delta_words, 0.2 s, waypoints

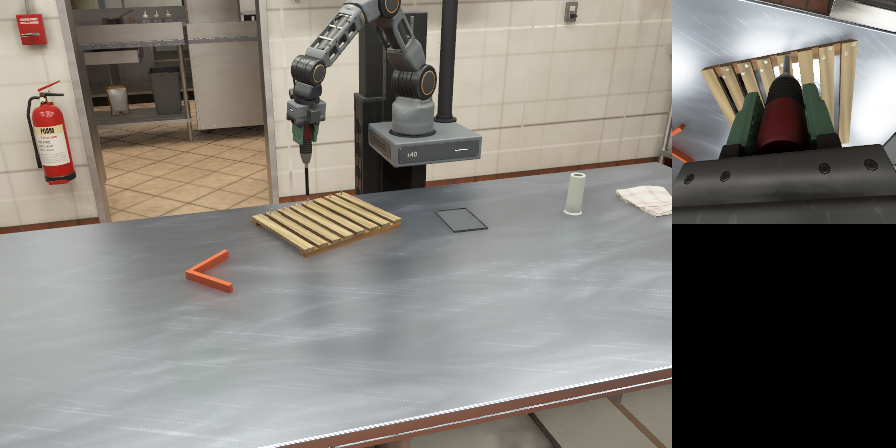R -96 424 1603, -10 99 12, 82 1 57, 35. Base. Camera 638, -1 40 92, 100 2 0

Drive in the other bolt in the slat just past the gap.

R right 1 down 1 near 1 close 9 B500500500
